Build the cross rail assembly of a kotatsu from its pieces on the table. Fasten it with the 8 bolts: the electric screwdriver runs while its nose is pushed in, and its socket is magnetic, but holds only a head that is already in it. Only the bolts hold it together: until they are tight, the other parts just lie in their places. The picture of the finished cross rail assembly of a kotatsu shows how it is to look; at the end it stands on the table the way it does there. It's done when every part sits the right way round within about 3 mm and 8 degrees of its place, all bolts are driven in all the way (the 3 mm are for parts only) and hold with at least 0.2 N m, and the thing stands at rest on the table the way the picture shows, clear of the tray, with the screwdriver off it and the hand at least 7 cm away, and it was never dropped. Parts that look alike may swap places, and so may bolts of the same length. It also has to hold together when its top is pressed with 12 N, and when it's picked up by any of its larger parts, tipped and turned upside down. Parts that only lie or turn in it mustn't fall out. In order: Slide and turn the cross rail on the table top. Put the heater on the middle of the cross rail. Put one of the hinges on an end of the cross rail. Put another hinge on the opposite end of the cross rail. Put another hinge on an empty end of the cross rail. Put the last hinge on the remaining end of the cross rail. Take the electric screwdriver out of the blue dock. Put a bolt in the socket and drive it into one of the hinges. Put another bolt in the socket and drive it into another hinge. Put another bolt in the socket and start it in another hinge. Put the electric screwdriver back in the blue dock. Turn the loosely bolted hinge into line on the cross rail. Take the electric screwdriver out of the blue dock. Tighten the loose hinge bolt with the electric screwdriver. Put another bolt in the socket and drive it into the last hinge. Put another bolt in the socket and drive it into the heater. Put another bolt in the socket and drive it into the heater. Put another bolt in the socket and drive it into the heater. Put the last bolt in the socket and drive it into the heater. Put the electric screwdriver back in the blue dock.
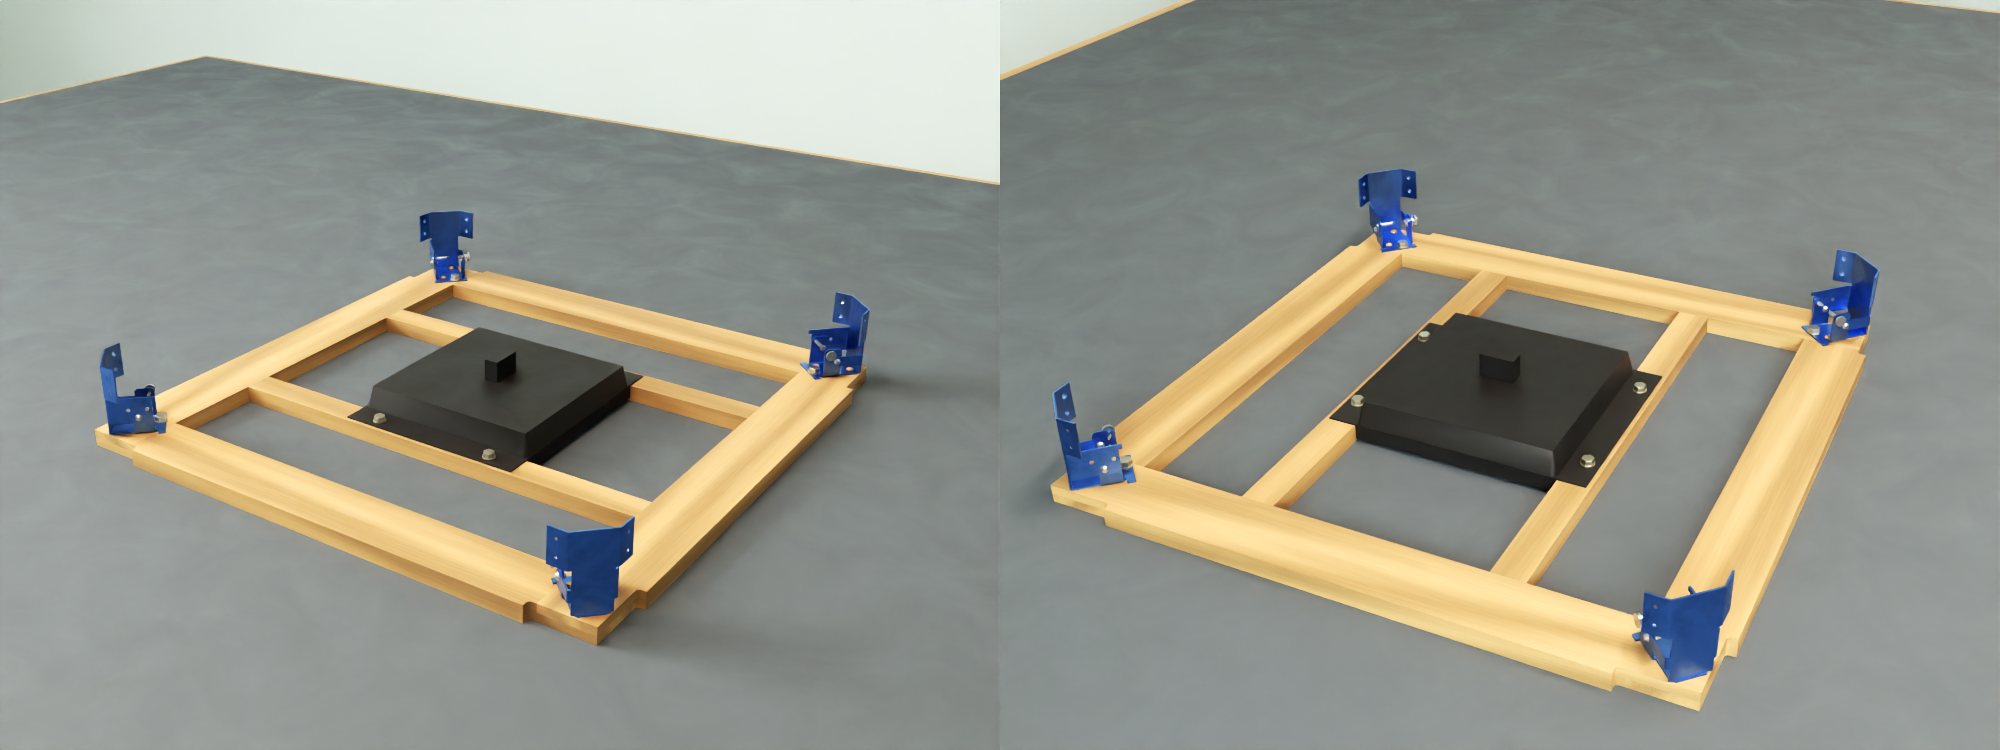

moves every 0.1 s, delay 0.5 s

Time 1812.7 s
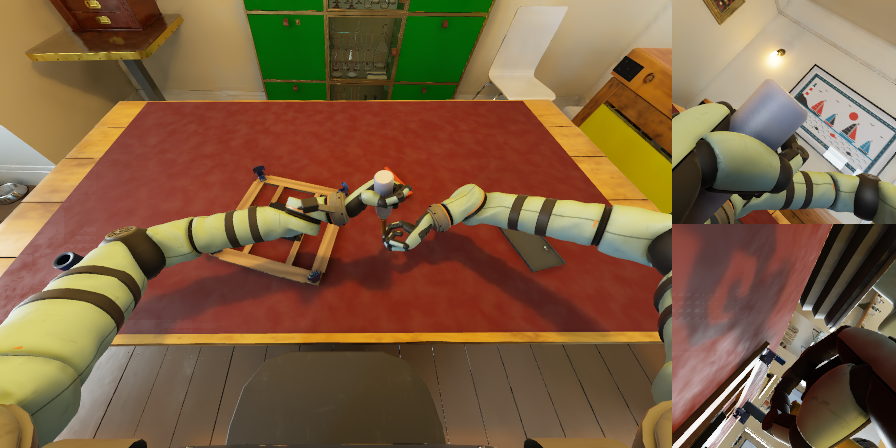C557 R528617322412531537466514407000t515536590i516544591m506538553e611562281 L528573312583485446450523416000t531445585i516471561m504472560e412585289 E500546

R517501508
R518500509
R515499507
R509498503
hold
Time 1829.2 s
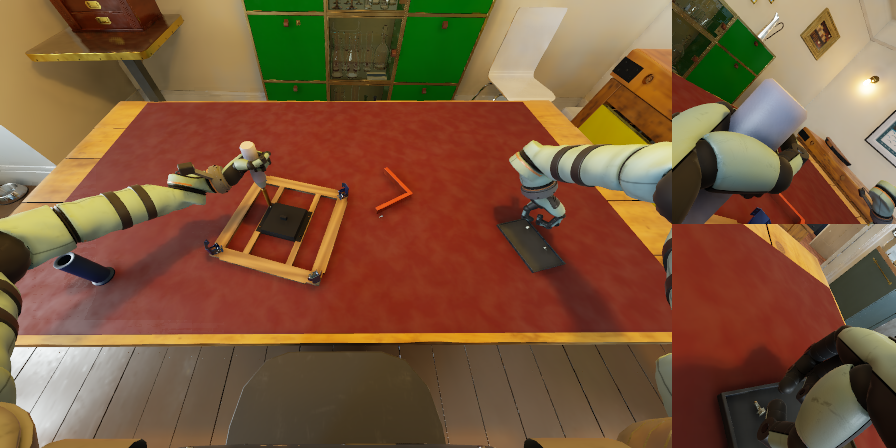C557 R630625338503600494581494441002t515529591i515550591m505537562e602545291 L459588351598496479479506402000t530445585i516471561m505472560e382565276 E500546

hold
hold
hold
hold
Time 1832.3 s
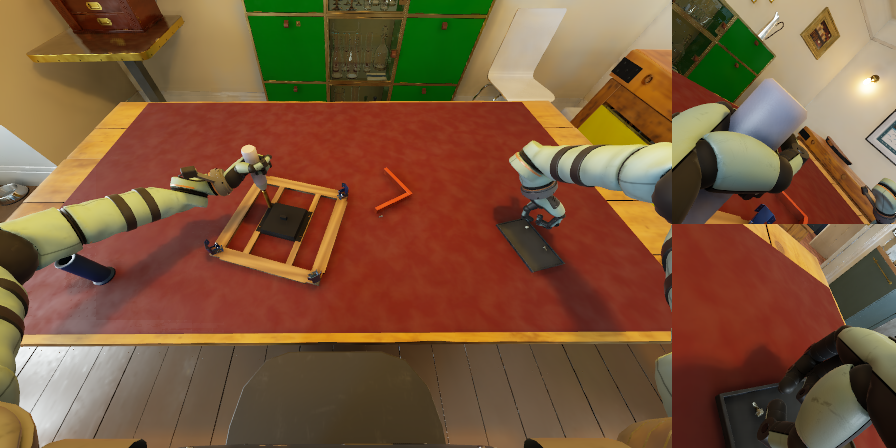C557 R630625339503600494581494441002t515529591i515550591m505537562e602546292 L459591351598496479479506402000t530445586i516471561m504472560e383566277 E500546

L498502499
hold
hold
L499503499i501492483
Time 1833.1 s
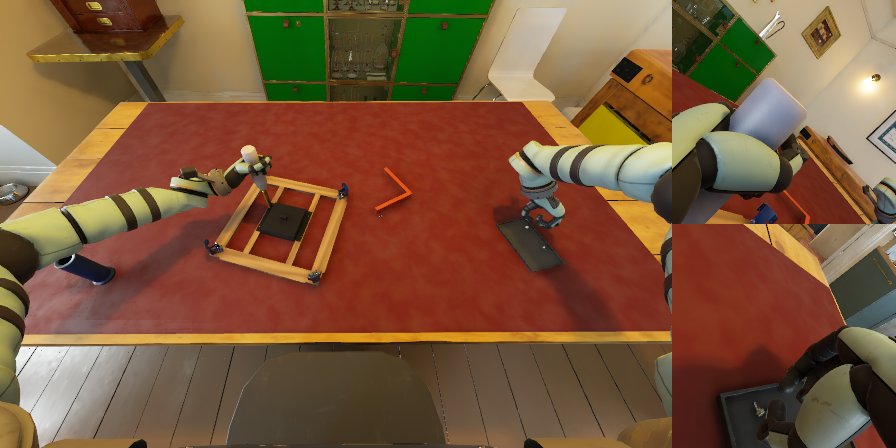C557 R629625339503600494581494441002t515529591i515550591m505537562e602546292 L459591351598497479479506402000t530445586i516471561m505472560e383566277 E500546

hold
Lt498496498
hold
hold
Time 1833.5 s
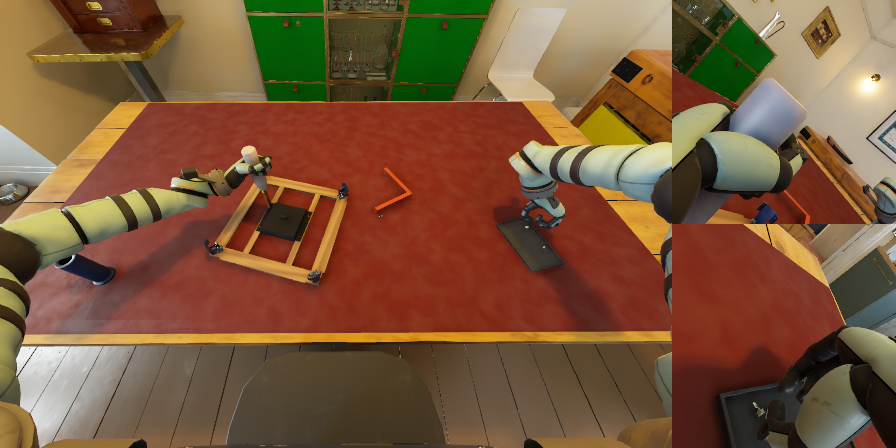C557 R629625339503600494581494441002t515529591i515550591m505537562e602546292 L459591351598497479479506402000t530445585i516471561m505472560e383567277 E500546

hold
L499502499
L499503499i502492484
Lt498496498
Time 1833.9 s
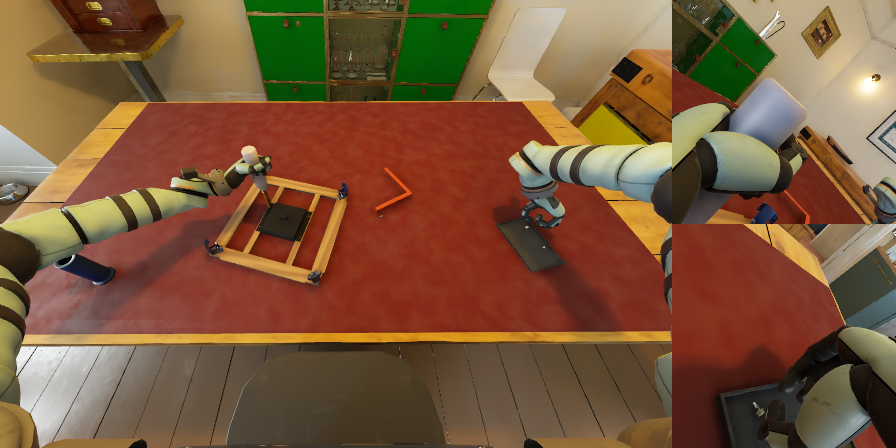C557 R629625339503600494581494441002t515529591i515550591m505537562e602546292 L459591351598497479479506402000t530445585i516471561m505472560e383567277 E500546

hold
hold
hold
L499502499
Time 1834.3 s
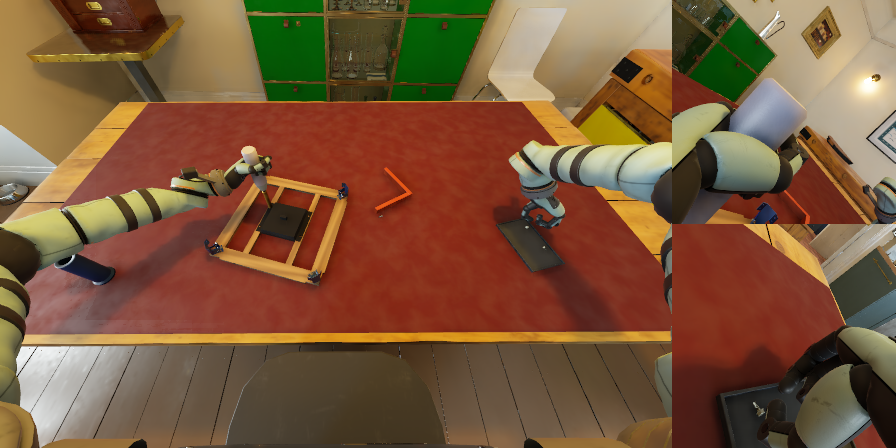C557 R629625339503600494581494441002t515529591i515550591m505537562e602546292 L459592351598497479479506402000t530445585i516471561m505472560e383567277 E500546

L499503499
hold
hold
L499502499500500499500
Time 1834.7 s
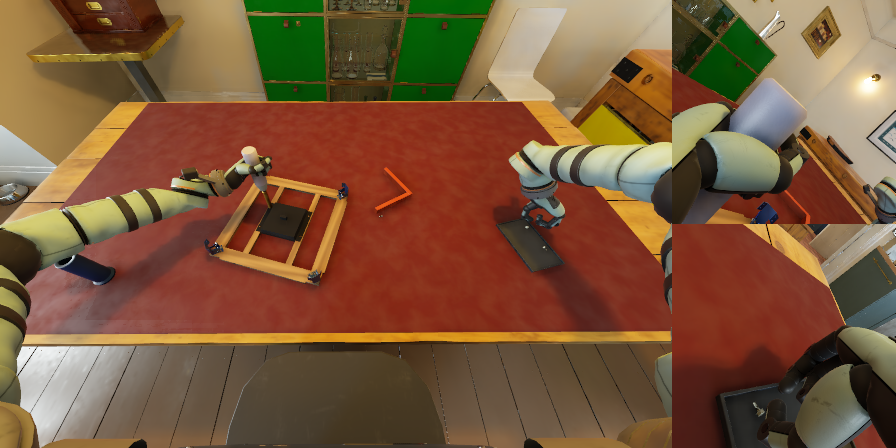C557 R630625339503600494581494441002t515529591i515550591m505537562e602546292 L459592351598497479479506402000t530445585i516471561m505472560e383567277 E500546

hold
hold
hold
hold
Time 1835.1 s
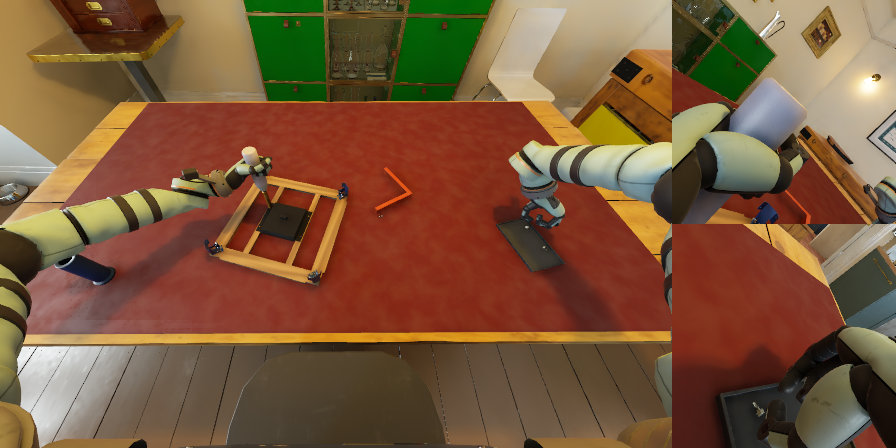C557 R629625339503600494581494441002t515529591i515550591m505537562e602546292 L459592351598497479479506402000t530445585i516471561m505472560e383567277 E500546

Le502510499
hold
hold
hold
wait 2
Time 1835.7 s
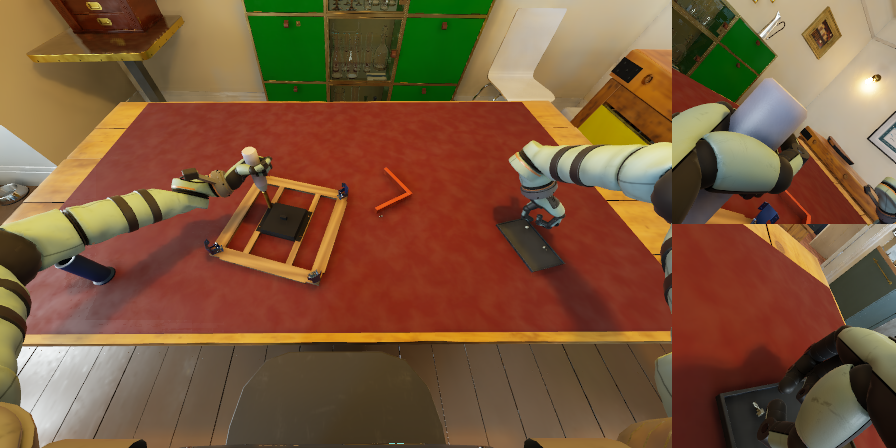C557 R629625339503600494581494441002t515529591i515550591m505537562e602546292 L459592351598497479479506402000t530445585i516471561m505472560e383568276 E500546

hold
hold
hold
Lt498495497
hold
Li501492484
hold
hold
Lm500491486
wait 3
L499499499
L500495499
L500493499
L500491499
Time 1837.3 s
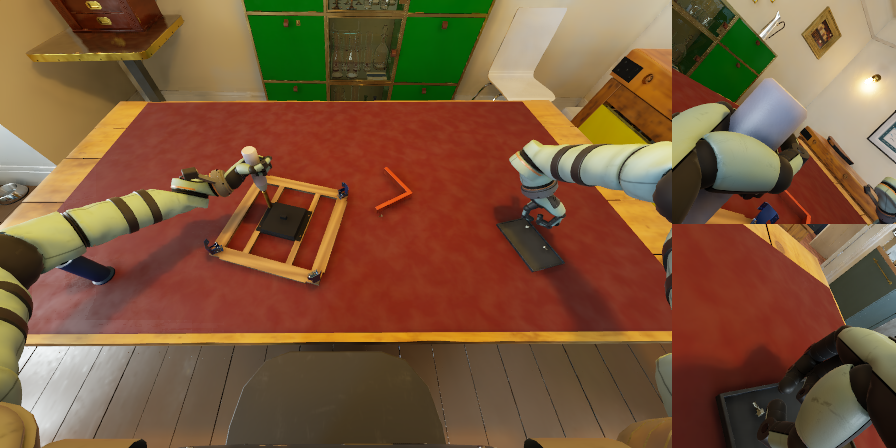C557 R629625339503600494581494441002t515529591i515550591m505537562e602545292 L459592351598497479479506402000t531445585i516471561m505472560e383568276 E500546

L500484498
L500480498m500490487
L500473499
L500467499
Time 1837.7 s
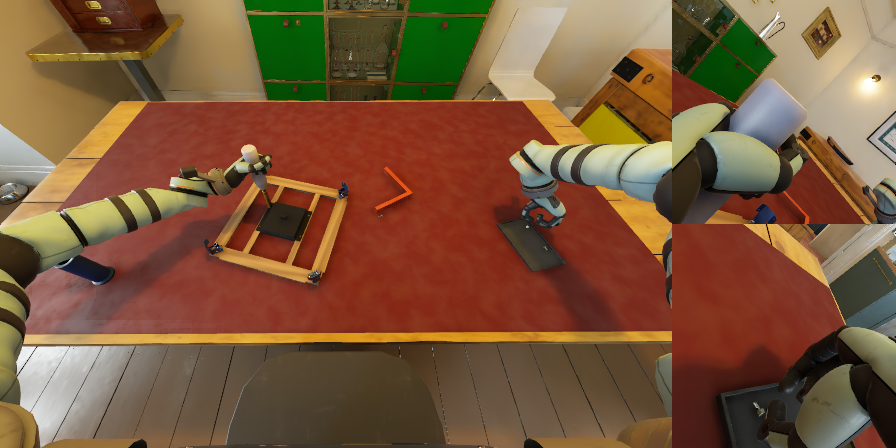C557 R630625338503600494581494441002t515529591i515550591m505537562e602545291 L459590351598496479479505402000t530445585i516471561m505472560e383568275 E500546

L499472499
L500481499
L500489498
Li502492484
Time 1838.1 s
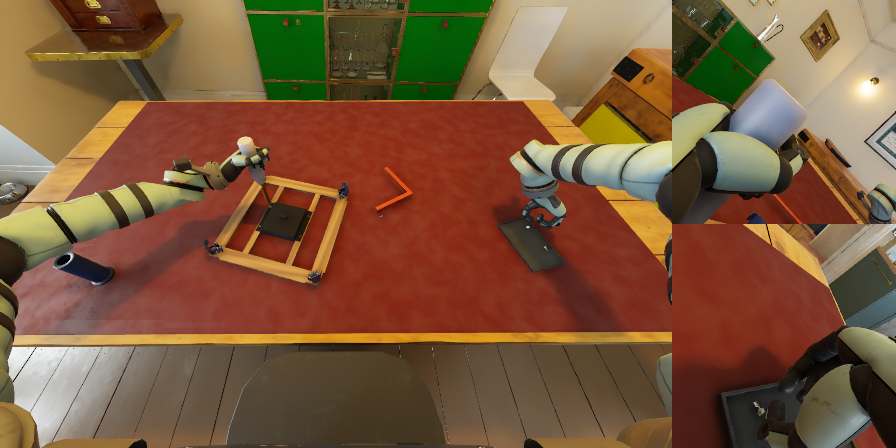C557 R630625338503600494581494441002t515529591i515550591m505537562e603545291 L459580351598496479479506402000t530445585i516471561m505472560e381563275 E500546

Lt499494497
L500498499
L500498499
hold
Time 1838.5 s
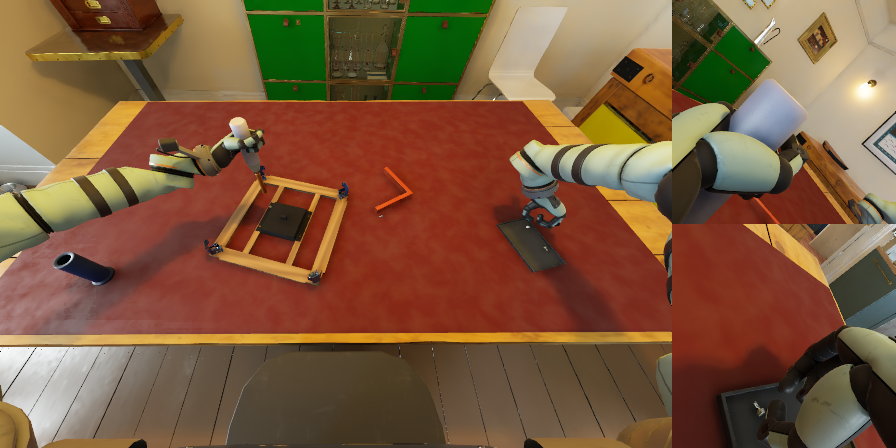C557 R630625338503600494581494441002t515529591i515550591m505537562e603545291 L459574351598496479479506402000t530445585i516471561m505472560e379558274 E500546

hold
hold
Lm500490488
hold
Lt498494496
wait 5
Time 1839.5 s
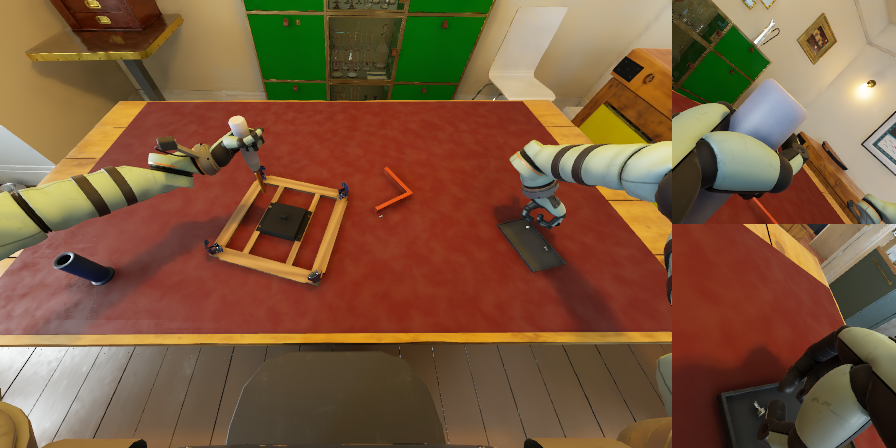C557 R630625338503600494581494441002t515529591i515550591m505537562e603545291 L459574351598496479479506402000t531445585i516471561m505472560e379558274 E500546

hold
hold
Lt497495497
hold
hold
hold
hold
hold
hold
hold
hold
hold
hold
hold
hold
hold
hold
hold
hold
hold
Lt498495497
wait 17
Lt499495497
hold
hold
hold
hold
hold
hold
hold
hold
hold
hold
Lt498495497
Lm501490487
hold
hold
hold
Lm500490487
Lt497496497
hold
hold
hold
Lm499490487
hold
hold
hold
hold
hold
Lt498495498
hold
hold
Lm501490487
hold
hold
hold
hold
hold
hold
hold
Lm500490487
Lt499494496
hold
hold
R500501498
R501504498
R501507498 Lm499490487
R500509498
R500508498
